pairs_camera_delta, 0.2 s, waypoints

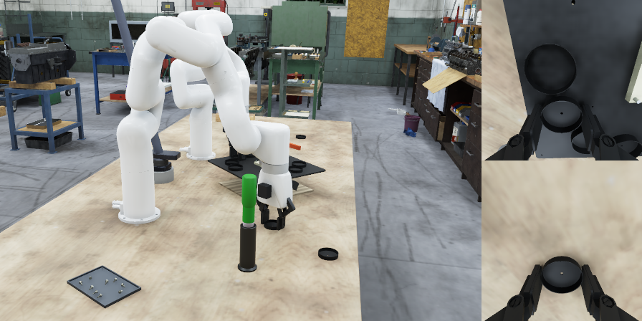R 94 171 1395, -2 96 30, 75 21 -63, 51. L -11 -29 1747, -1 96 29, 53 25 -81, 51. Camera 596, 2 -96 -29

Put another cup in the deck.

R: position x=+0 y=+0 z=+0 rotation rx=+0.0 ry=+0.1 rz=-0.1 grip=-9 | L: grip=+15
